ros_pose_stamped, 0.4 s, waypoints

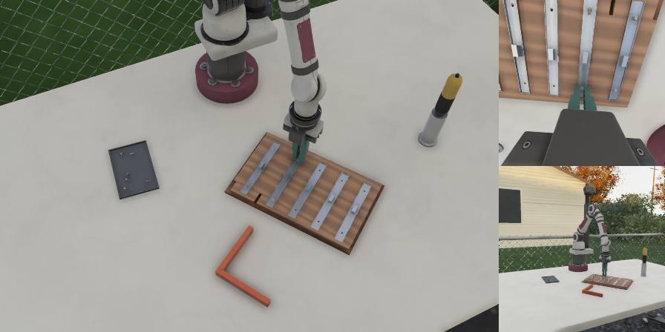R 329 47 34, 0 0 -100, -82 -58 0, 6. Camera 942 -367 1071, -51 23 -83, 42 91 0
pose: {position: {x: 0.3294, y: 0.0469, z: 0.0344}, orientation: {x: 0.888, y: -0.461, z: 0.002, w: 0.000}}
gripper: {position: 0.0062}

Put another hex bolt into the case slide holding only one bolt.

pose: {position: {x: 0.3294, y: 0.0469, z: 0.0327}, orientation: {x: 0.888, y: -0.461, z: 0.002, w: 0.000}}
gripper: {position: 0.0037}
